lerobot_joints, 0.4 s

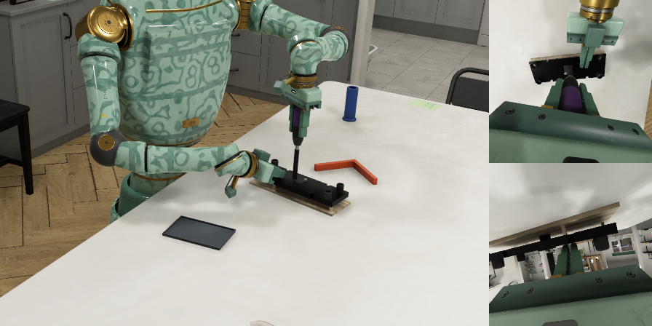R joints 44 22 -58 89 106 -54 133, 459 63 50, 0 90 -43, -100 0 1, 4. L joints 89 22 -76 95 125 -125 14, 502 76 186, 0 0 -100, -98 17 0, 31. Torso joints 277. Base. Camera 1615 -1150 851, -66 62 -42, 67 74 5
{"right_j1.pos": 43.9, "right_j2.pos": 22.2, "right_j3.pos": -57.7, "right_j4.pos": 88.9, "right_j5.pos": 106.1, "right_j6.pos": -53.8, "right_j7.pos": 133.3, "right_grip.pos": 3, "left_j1.pos": 89.3, "left_j2.pos": 22.3, "left_j3.pos": -76.0, "left_j4.pos": 94.5, "left_j5.pos": 124.5, "left_j6.pos": -125.1, "left_j7.pos": 13.9, "left_grip.pos": 28, "t1.pos": 277.1, "forward.pos": 0.0, "left.pos": 0.0, "turn_left.pos": 0.0}

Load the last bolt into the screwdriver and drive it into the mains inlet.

{"right_j1.pos": 44.0, "right_j2.pos": 22.1, "right_j3.pos": -57.7, "right_j4.pos": 88.7, "right_j5.pos": 106.1, "right_j6.pos": -53.8, "right_j7.pos": 133.3, "right_grip.pos": 6, "left_j1.pos": 88.6, "left_j2.pos": 22.2, "left_j3.pos": -76.1, "left_j4.pos": 94.2, "left_j5.pos": 123.6, "left_j6.pos": -124.8, "left_j7.pos": 13.4, "left_grip.pos": 0, "t1.pos": 277.0, "forward.pos": 0.0, "left.pos": 0.0, "turn_left.pos": 0.0}
